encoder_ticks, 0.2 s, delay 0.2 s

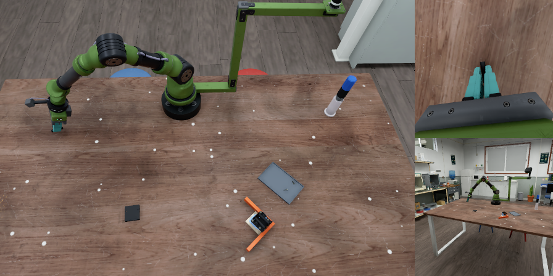R joints 48 41 -37 104 -113 -32 -46, 128 -496 39, 13 -38 -92, -93 -36 1, 9. Camera 773 56 1013, -51 4 -86, 4 100 2
2597,2515,1630,3230,767,1681,1525,9

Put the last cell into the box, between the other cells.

2406,2510,1547,3223,622,1574,1674,8
